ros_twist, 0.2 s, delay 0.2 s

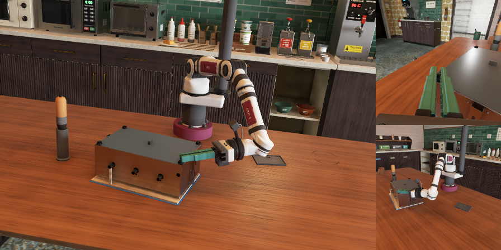R 539 48 895, 43 -90 -12, -90 -42 -6, 6. Camera 1500 181 1355, -93 -13 -35, -16 98 8

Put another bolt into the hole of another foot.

twist: {linear: {x: 0.000, y: 0.001, z: -0.002}, angular: {x: 0.00, y: 0.00, z: 0.00}}
gripper: {position: 0.022}
